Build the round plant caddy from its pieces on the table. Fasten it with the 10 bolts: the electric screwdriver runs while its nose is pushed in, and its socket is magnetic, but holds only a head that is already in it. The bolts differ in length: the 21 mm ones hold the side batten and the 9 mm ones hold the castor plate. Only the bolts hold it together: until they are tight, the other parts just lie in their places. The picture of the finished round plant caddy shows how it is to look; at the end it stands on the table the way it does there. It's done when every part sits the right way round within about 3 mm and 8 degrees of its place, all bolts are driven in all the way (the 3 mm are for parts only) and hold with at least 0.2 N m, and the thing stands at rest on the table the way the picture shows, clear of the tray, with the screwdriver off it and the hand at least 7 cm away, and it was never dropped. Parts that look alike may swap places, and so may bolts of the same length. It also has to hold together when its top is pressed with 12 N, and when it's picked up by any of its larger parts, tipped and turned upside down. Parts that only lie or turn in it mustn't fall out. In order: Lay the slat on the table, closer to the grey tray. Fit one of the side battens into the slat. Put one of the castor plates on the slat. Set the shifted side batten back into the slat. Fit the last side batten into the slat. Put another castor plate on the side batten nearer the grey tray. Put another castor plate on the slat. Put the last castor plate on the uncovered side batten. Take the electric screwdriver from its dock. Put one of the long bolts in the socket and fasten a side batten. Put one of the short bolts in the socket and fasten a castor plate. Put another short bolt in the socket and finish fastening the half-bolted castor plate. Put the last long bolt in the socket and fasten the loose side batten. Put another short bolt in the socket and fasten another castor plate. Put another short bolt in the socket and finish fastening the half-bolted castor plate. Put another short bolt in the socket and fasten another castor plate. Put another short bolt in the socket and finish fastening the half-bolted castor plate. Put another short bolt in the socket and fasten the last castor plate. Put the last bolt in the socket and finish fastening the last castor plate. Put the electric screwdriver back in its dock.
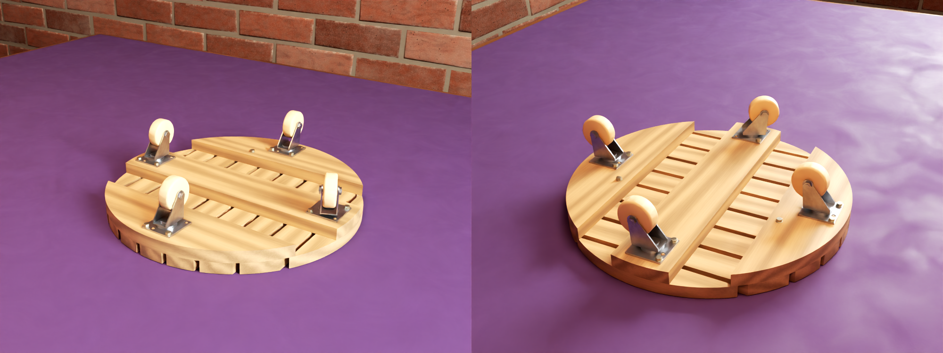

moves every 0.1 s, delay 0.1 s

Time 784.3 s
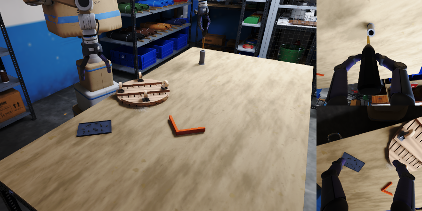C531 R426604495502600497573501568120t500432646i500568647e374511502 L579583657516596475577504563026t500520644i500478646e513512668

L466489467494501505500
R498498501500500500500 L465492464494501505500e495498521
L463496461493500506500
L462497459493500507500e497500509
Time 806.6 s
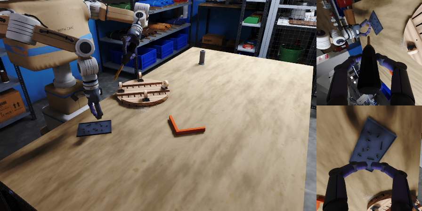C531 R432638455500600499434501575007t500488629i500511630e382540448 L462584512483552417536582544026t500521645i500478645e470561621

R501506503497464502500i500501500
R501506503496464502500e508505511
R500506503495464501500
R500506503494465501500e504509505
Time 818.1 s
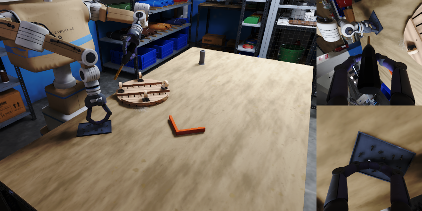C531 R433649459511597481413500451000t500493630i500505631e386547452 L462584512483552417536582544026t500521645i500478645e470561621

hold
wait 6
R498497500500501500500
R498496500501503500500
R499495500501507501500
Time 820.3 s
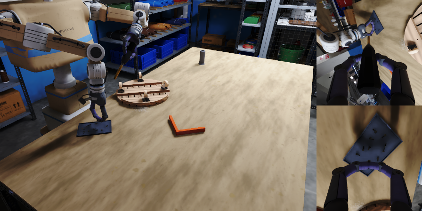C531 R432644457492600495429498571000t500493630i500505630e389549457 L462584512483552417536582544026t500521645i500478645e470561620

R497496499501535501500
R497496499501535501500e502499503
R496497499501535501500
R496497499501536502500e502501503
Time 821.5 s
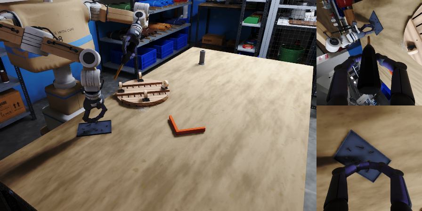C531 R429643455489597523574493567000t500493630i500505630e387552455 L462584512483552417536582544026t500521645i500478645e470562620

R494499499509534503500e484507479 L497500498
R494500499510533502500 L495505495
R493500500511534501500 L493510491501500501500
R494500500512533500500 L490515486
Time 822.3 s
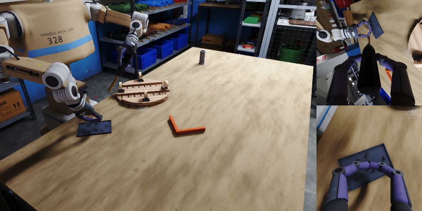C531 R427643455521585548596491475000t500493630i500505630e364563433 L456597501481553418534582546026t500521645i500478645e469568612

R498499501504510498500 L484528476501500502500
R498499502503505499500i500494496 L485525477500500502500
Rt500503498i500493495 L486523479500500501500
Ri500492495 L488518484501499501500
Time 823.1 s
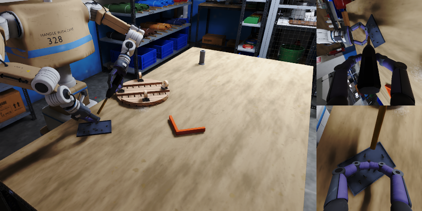C531 R427644455529582550592490462000t500494629i500505631e355567430 L446615485479554419530583547026t500521645i500478645e463579595

Rt500501500
Ri500494496
hold
L499498501
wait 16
Ri500494495
hold
hold
hold
hold
hold
Rt500501501
hold
L499499501
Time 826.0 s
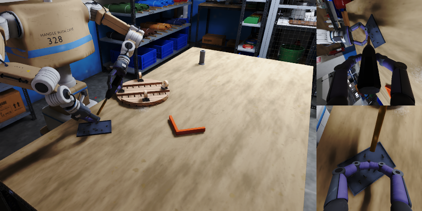C531 R427644455529582550592490462000t500494629i500505631e355567430 L446616484479554419530583547026t500521645i500478645e462579595

L496501498
L494503496
L495503495
L496502496
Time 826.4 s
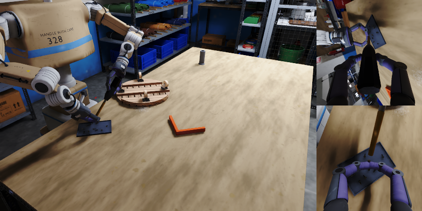C531 R427644455529582550592490462000t500494629i500505631e355567430 L444617482479554419530583547026t500521645i500478645e461580593

L496501497
R499497502 L498500499
L499500500
L498499499
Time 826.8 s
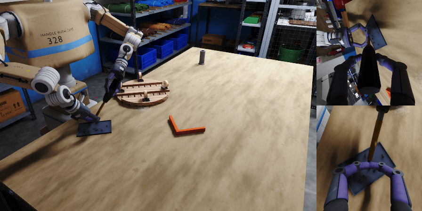C531 R427643455529582550592490462000t500494629i500505631e355567430 L443619481479554419530583547026t500521645i500478645e460581591

L498499499
hold
L498498502
R500498502500502501500 L497498502
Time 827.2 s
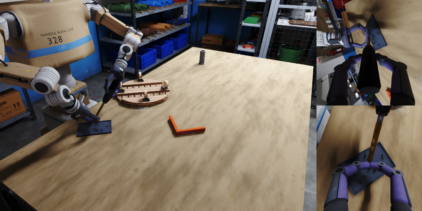C531 R427643455529582550592490462000t500494629i500505631e355567430 L443619480479554419530583547026t500521645i500478645e460581591

R499499502501506503500 L497498502
R499499502503508505500
R498498502504509505500
R498498502503508504500 L499499501501499502500
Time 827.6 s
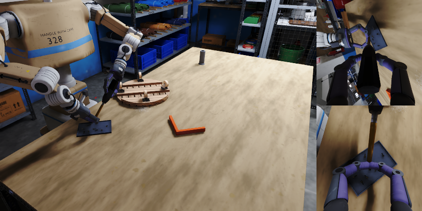C531 R427643455529582550589497454000t500494629i500505631e355568430 L442619480479554419530583548026t500521645i500478645e460581591

R499498502501504502500 L498499500504495507500
R500498502500501501500 L499498500506491511500
L499498500507490513500e499495492
L500498500508489513500
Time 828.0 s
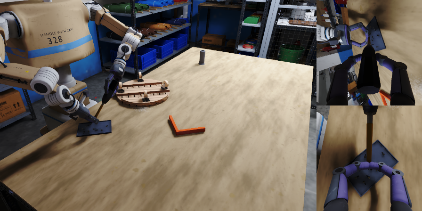C531 R426643455529582549586500449000t500494629i500505631e354568430 L442619480480557421516582555026t500521645i500478645e459581589

L500498501508489513500
L499497501505493509500
L499498501499501499500
L500498501494508490500
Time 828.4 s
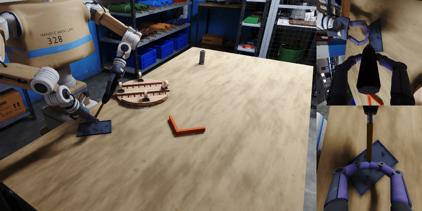C531 R426643455529582549586500449000t500494629i500505631e354568430 L442619480480561424497578563026t500521645i500478645e459580587

L500499502492510487500
R499498502 L499499502492511487500
L499498501492511488500
L499498501492511488500
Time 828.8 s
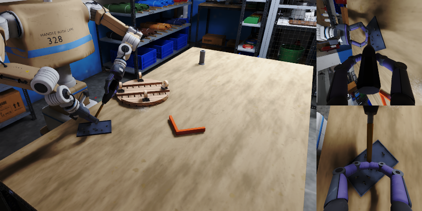C531 R426643456529582549586500449000t500494629i500505631e354568430 L442619480479557420521582553026t500521645i500478645e460580589

L499499502492510487500
L499499501491510487500
L500499501491511487500
L500498501492511488500
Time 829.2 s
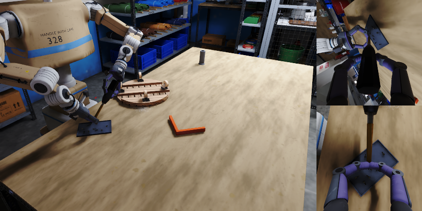C531 R426643455529582549586500449000t500494630i500505631e354568430 L442619480477551417545581537026t500521645i500478645e460581591

L499498501492510488500
L499498501493508489500
Ri500493494 L499498501496505494500
Rt500501500i500492494
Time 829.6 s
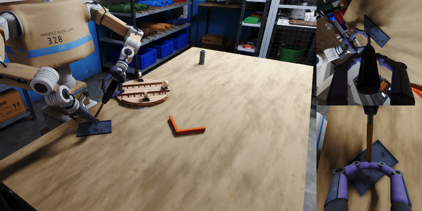C531 R426643455529582549586500449000t500494630i500505631e354568430 L442619480473546416562575522026t500521645i500478645e461581593

Rt500502499i500491493
hold
Rt500503499i500490492
Ri500489492
Rt500504498i500489491
Ri500488491
Rt500505498i500487490
Ri500486489
Ri500488490
Rt500502500i500491493
Rt500501500i500494495
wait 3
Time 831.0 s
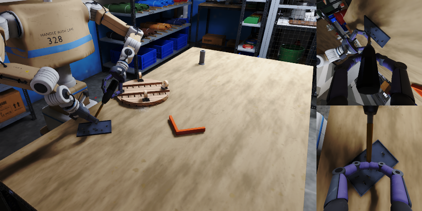C531 R426643455529582549586500449000t500494629i500505631e354568430 L442619480473546416563575521026t500521645i500478645e461580593

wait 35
R500499502t500501500i500495496
Rt500501500i500498498
Rt500499500i500501500
Rt500497500i500503500
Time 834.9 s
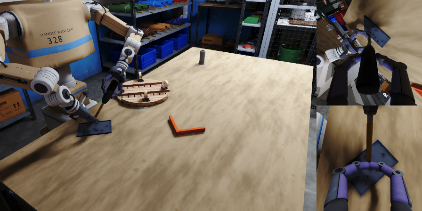C531 R426644455529582550586500449000t500494629i500505631e354568430 L442619480473546416563575521026t500521645i500478645e461580593

hold
hold
Rt500497500i500503500
Ri500502500
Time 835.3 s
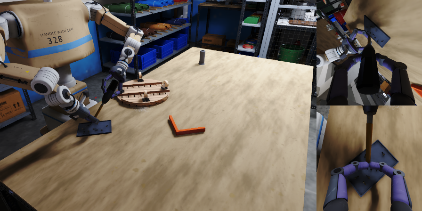C531 R426644456529582549586500449000t500491629i500507631e354568430 L442619479473546416562575521026t500521645i500478645e461580593

hold
Rt500499500
Rt500497500i500503500
Rt500497501
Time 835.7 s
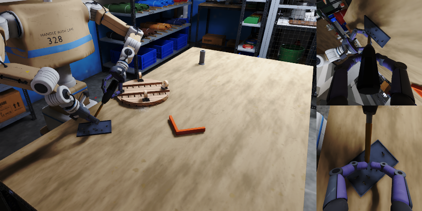C531 R426644456529582549586500449004t500489629i500509631e354568430 L442619479473546416562575521026t500521645i500478645e461580593

R499497501t500497501
R498496500t500498501
R498495500
R497494500499501501500 L500497503
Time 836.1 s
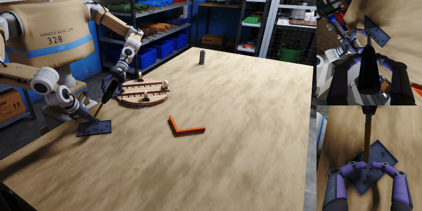C531 R426643455529582549586500449010t500485630i500512631e354568430 L442619479473546416562575521026t500521645i500478645e461580593

R496494500498501501500t500502500 L502495506
R495495502496502502500 L505491511
R495495504494504504500t500502500 L508487516
R494497505492505506500 L510483523502499499500
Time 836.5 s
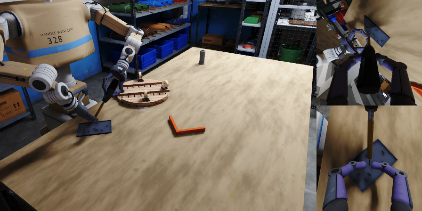C531 R425642455528584546585500448009t500486630i500512631e353567429 L443618481473546415562575521026t500521645i500478645e462580595

R492501506490506508500 L510479529504498499500
R491504507489507508500 L510476535507497498500
R492507507489507508500 L510475541510496497500e514471523
R493508507490506508500 L510476543512495496500
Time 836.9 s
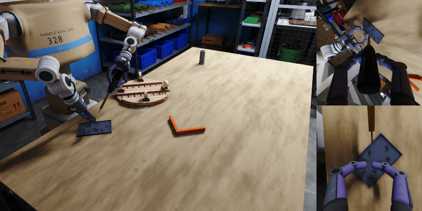C531 R421643456523592531580501440008t500487630i500512631e354566429 L448610493477552418563572528026t500521645i500478645e466574605

R494507506492505507500 L510479542514495495500
R495505504495504504500e511498505 L509480541516494495500
R496504503496503503500 L508481541517493495500
L507484541517494495500e503460504
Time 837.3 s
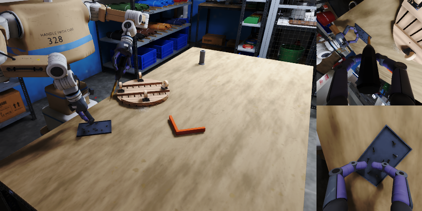C531 R419646458516597519575501433008t500487630i500512631e358566431 L452602512488569428564560547026t500521645i500478645e471560612

L508487540516494494500e501455505
Re502502500 L508488540516493494500e498453504
L508491540517493495500e495455503
L508493539517493495500e492459501
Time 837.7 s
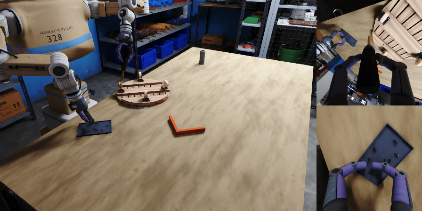C531 R419647458515598517574500433008t500487630i500512631e359565432 L456596530501584446563542566026t500520645i500478645e471541615

L508492537517493494500e491461499
L508497537517493494500e490466497
L508500534515494495500e490471497
L507504529513495496500e492477496
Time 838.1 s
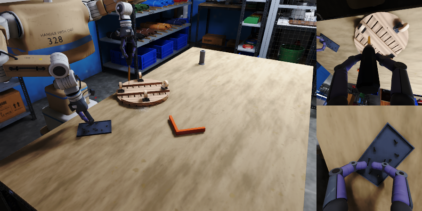C531 R418647458515598517574500433008t500487630i500512631e359566431 L460595547512594468558519579026t500520645i500478645e468525616

L506506522510496497500e494484494
L504506516507497498500
L502506510504498498500e497495495
L501505506502499499500
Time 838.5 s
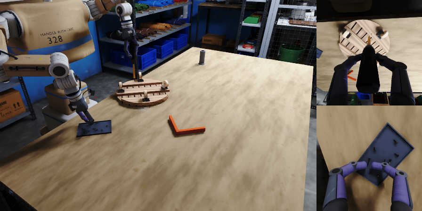C531 R419647458515598517574500433008t500487630i500512631e359566432 L463598557518597484553504584026t500520645i500478645e465518615

L500502502e498497497
L499500501
hold
hold
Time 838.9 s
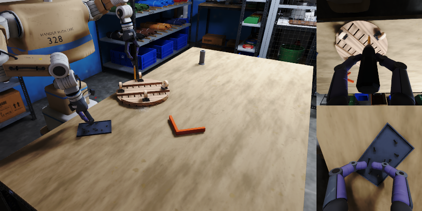C531 R419647458515598517574500433008t500487630i500512631e359566432 L464601558519597486553502585026t500520645i500478645e464516615

hold
hold
hold
hold
hold
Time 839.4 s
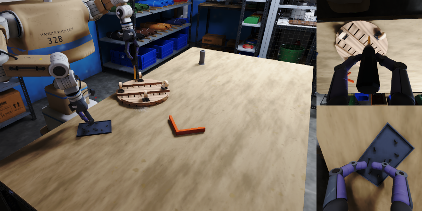C531 R418647458515598517574500433008t500487630i500512631e359566432 L464601558519597486553502585026t500520645i500478645e464516615

hold
hold
hold
hold
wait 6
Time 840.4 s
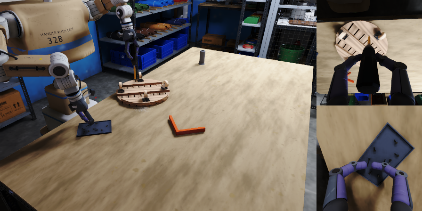C531 R418647458515598517574500433008t500487630i500512631e359566432 L464601558519597486553502585026t500520645i500478645e464516615

hold
hold
hold
hold
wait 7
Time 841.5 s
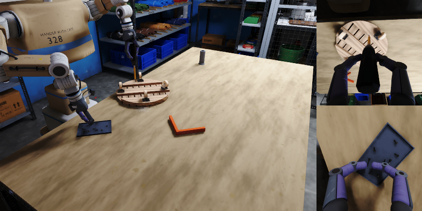C531 R418647458515598517574500433008t500487630i500512631e359566432 L464601558519597486553502585026t500520645i500478645e464516615

hold
hold
hold
hold
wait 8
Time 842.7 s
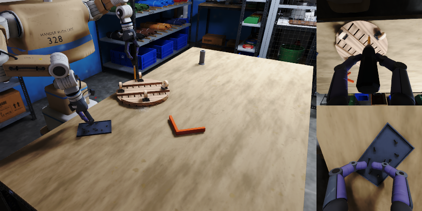C531 R418647458515598517574500433008t500487630i500512631e359566432 L464601558519597486553502585026t500520645i500478645e464516615

hold
hold
hold
hold
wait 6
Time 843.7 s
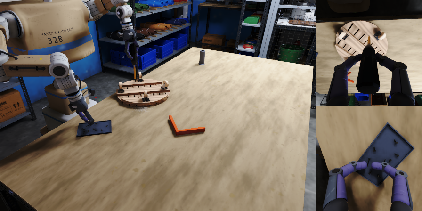C531 R418647458515598517574500433008t500487630i500512631e359566432 L464601558519597486553502585026t500520645i500478645e464516615

hold
hold
hold
hold
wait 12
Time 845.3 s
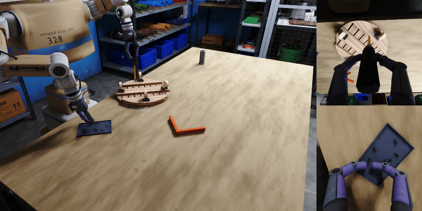C531 R418647458515598517574500433008t500487630i500512631e359566432 L464601558519597486553502585026t500520645i500478645e464516615

hold
hold
hold
hold
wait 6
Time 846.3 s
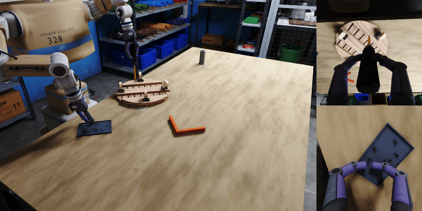C531 R418647458515598517574500433008t500487630i500512631e359566432 L464601558519597486553502585026t500520645i500478645e464516615

hold
L499500500
L498501500e498497495
L498501500
Le497495497
L499500501
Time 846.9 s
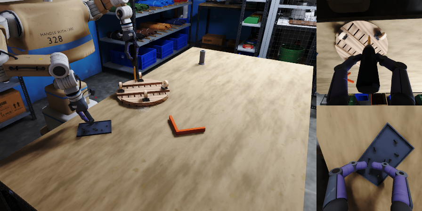C531 R419647458515598517574500433008t500487630i500512631e359566432 L464602558519597486553502585026t500520645i500478645e464516614

L499500501500500500500
L499500501
L499499501
L499499500
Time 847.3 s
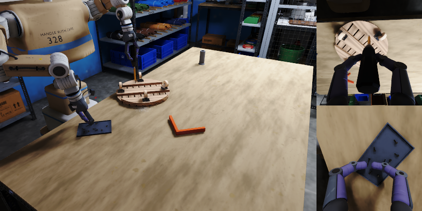C531 R418647458515598517574500433008t500487630i500512631e359566432 L464603558519597486553502585026t500520645i500478645e464515614

hold
L499498501
hold
hold
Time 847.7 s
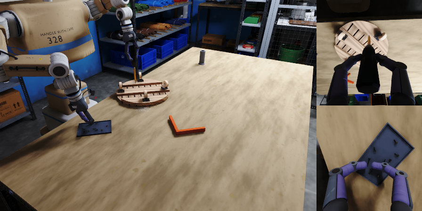C531 R418647458515598517574500433008t500487630i500512631e359566432 L464603558519597486553502585026t500520645i500478645e464515614

hold
L499498500
hold
L499499501
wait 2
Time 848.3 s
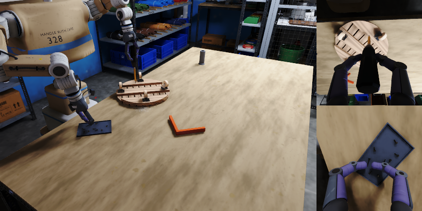C531 R418647458515598517574500433008t500487630i500512631e359566432 L464603558519597486553502585026t500520645i500478645e464515614

hold
hold
hold
L499498500
L499499500
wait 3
